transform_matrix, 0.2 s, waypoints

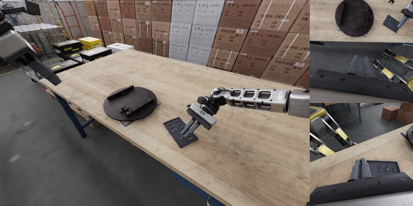R 392 -209 50, -30 76 -58, 89 43 12, 6. L 477 185 307, 18 -29 -94, -85 -52 0, 16. Base. Head -13 40. Camera 123 -19 471, 75 -17 -64, -22 -97 0
right matrix: -0.339 0.893 -0.295 0.392 0.481 0.434 0.761 -0.209 0.808 0.116 -0.577 0.050; gripper: 0.006
left matrix: 0.493 -0.852 0.176 0.477 -0.800 -0.523 -0.293 0.185 0.342 0.003 -0.940 0.307; gripper: 0.016
base: 0.000 0.000 0.000
head: -0.226 0.698

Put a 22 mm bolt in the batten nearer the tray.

right matrix: -0.699 0.698 -0.157 0.422 0.425 0.581 0.694 -0.174 0.575 0.418 -0.703 0.086; gripper: 0.002
left matrix: 0.491 -0.853 0.174 0.476 -0.802 -0.521 -0.293 0.185 0.340 0.004 -0.940 0.308
